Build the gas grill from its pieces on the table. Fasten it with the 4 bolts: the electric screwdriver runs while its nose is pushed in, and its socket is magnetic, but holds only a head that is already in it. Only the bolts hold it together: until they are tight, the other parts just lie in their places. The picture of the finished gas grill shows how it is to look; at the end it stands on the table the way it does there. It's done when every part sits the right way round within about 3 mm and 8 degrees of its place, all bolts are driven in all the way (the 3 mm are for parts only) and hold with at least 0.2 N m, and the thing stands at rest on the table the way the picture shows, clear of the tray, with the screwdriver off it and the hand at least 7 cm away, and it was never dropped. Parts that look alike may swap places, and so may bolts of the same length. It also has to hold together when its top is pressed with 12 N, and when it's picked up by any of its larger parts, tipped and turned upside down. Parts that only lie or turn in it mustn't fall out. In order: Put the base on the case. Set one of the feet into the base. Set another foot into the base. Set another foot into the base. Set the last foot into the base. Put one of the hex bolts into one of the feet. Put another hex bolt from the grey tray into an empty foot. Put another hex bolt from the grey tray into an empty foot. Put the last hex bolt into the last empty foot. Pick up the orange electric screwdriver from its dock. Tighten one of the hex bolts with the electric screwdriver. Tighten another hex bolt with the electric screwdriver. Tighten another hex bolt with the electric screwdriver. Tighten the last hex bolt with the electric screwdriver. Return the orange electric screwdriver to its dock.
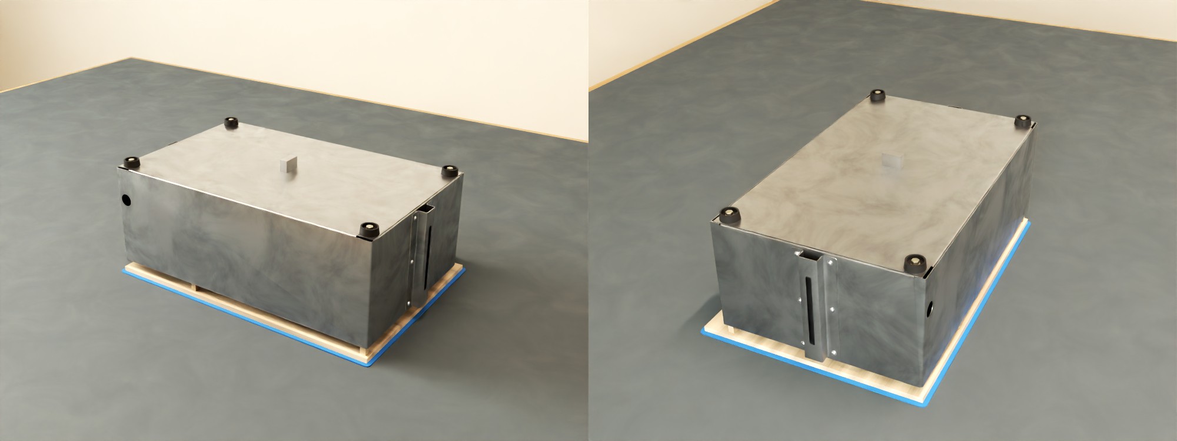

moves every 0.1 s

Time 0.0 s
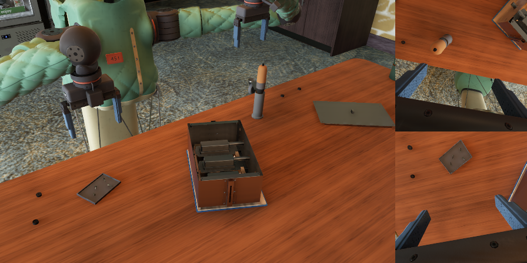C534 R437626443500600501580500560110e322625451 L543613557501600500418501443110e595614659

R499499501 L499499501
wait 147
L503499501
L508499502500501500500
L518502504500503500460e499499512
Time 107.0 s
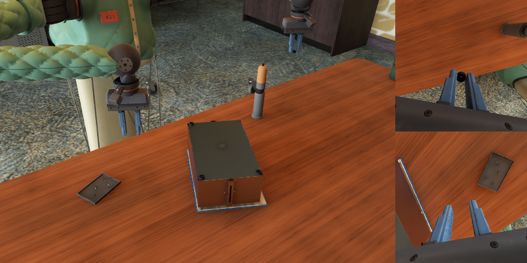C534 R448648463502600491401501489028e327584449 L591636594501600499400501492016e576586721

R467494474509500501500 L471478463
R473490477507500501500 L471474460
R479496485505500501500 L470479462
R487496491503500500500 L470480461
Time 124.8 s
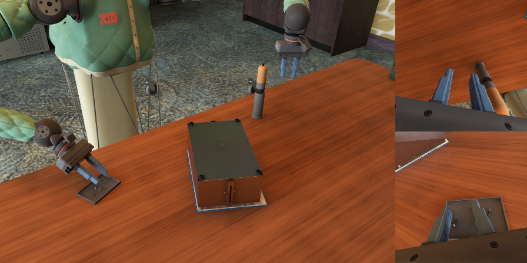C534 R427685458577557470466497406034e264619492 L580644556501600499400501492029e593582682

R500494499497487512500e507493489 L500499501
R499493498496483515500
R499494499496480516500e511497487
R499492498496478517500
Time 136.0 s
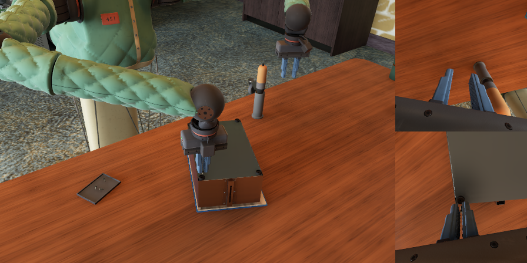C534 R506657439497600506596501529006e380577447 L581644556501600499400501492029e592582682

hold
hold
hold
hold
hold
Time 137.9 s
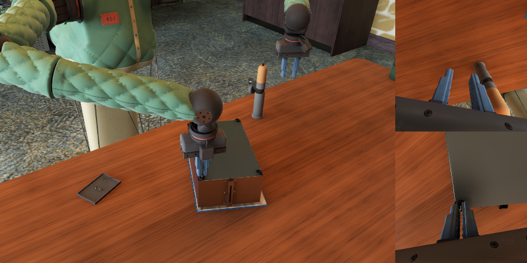C534 R505661440498600506596500528006e380579447 L580644556501600499400501492029e592582682

R498501501
R498501501500501500500
R499501501
hold
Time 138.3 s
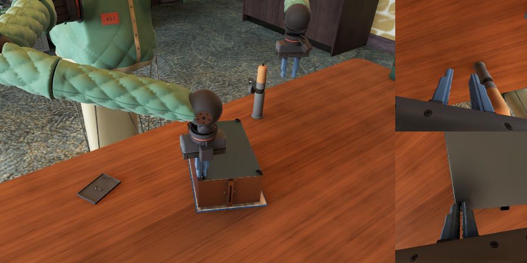C534 R505662441498600506596500528006e380580446 L580644556501600499400501492029e592582682

R500500499
hold
R498500499
hold
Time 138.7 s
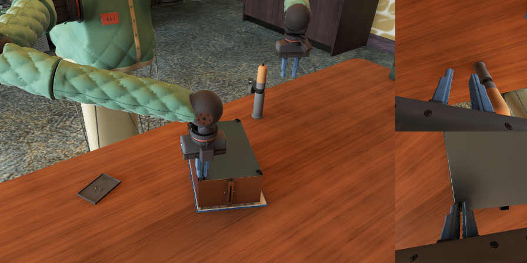C534 R505662440498600506596501528006e380580446 L580644556501600499400501492029e592582682

hold
R499500500
hold
hold
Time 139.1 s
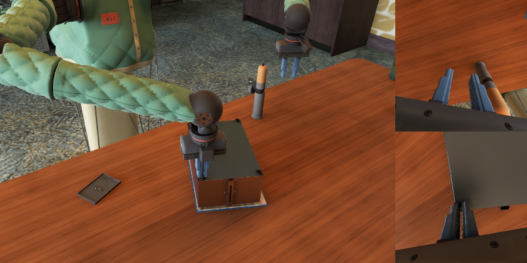C534 R505662440498600506596500528006e380580446 L580644556501600499400501492029e592582682

hold
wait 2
R498500500497500499500
R498500501495500498500
R498501501492500498500
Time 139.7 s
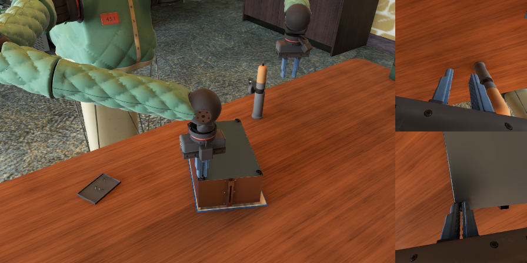C534 R505662440500600501596500528006e379579446 L580644556501600499400501492029e592582682

R498501501491500498500
R498501501490500497500
R498500501490500497500
R498500501492500498500
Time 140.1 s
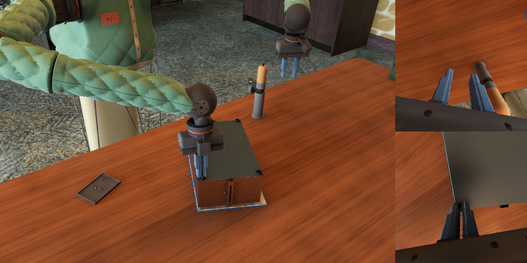C534 R505663440504599486596501528006e378576446 L580644556501600499400501492029e592582682

R499500501494500499500
Re508499501
R500501501
R499501501
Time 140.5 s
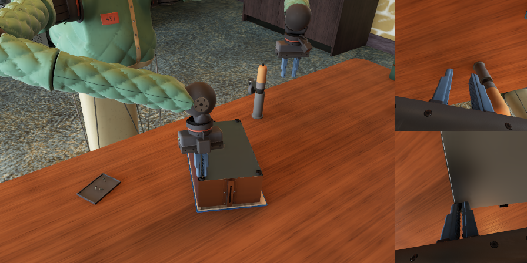C534 R505663440504598482596501527006e378574447 L580644556501600499400501492029e592582682

R498501502
R497502501
R497502500
R498500499
R499501500
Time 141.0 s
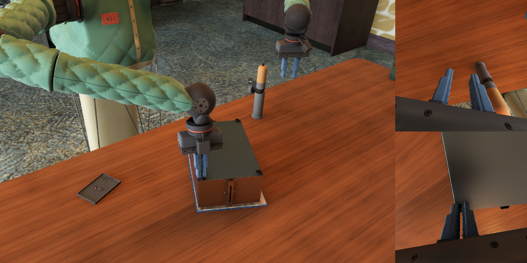C534 R505663441504598482596501528006e378575447 L580644556501600499400501492029e592582682

hold
hold
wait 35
R499501500500500500509
hold
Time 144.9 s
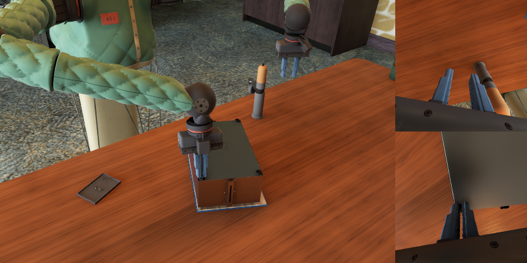C534 R505664441504598482596501527012e378575447 L580644556501600499400501492029e592582682

hold
hold
hold
hold
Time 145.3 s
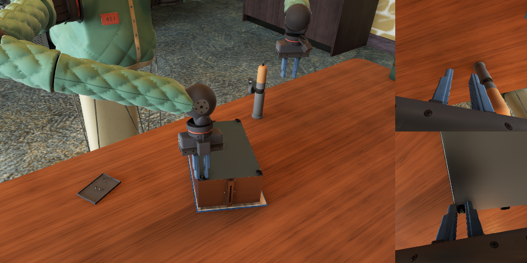C534 R505664441504598482596501527015e378575447 L580644556501600499400501492029e592582682

hold
hold
hold
hold
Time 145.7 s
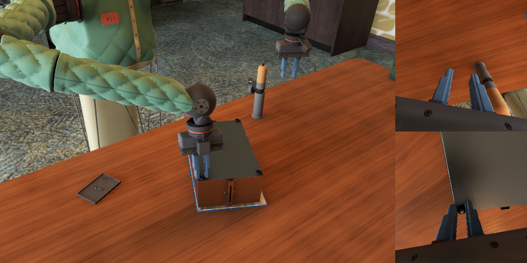C534 R505664441504598482596501527015e378575447 L580644556501600499400501492029e592582682

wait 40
R498497500
R498495500
R496493501500501498500
R491493502500505496500
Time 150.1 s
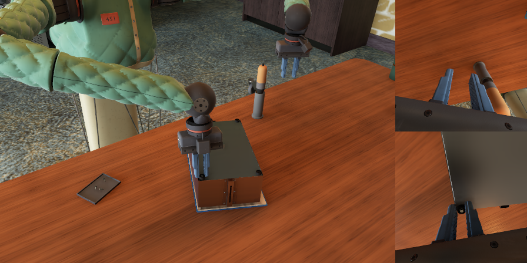C534 R505663441505598482596500527015e377575447 L581644556501600499400501492029e592582682

R482495503501510493500
R471500506502516489500
R462504507504522485519
R459508509506525483500
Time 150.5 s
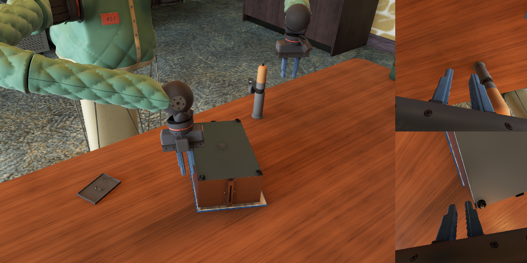C534 R494663442515597483599485504015e360577445 L580644556501600499400501492029e592582682

R459509509507526482500
R458509510508527482500e441521507
R458510510509526482500
R459511511511525482500
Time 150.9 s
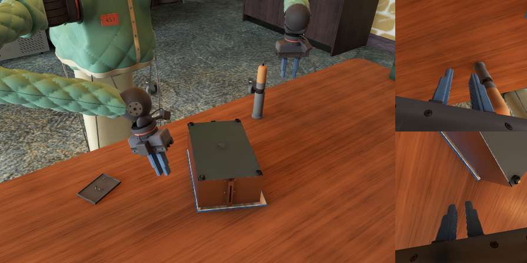C534 R479666444531594484589465469015e333586448 L580644556501600499400501492029e592583682

R456513510513525481500
R456511510514524482500
R455511511515524482500e441518525
R456510511516523482500 Le502498493
